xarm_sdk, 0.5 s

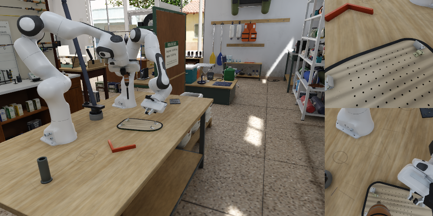R 289 18 356, -19 54 -82, 94 34 0, 33. L 415 65 79, -23 -82 -53, -96 27 0, 12. Camera 1133 -1221 605, -40 86 -32, 91 42 -2
right.set_servo_cartesian([288.8, 17.6, 356.3, 179.7, -35.0, 110.2])
right.set_gripper_position(348)
left.set_servo_cartesian([415.4, 65.0, 79.0, 179.8, -57.9, -105.3])
left.set_gripper_position(131)

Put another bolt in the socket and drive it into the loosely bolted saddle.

right.set_servo_cartesian([265.3, 11.0, 262.0, 180.3, -35.1, 108.4])
right.set_gripper_position(242)
left.set_servo_cartesian([402.2, 60.2, 32.8, 180.1, -45.9, -105.8])
left.set_gripper_position(0)
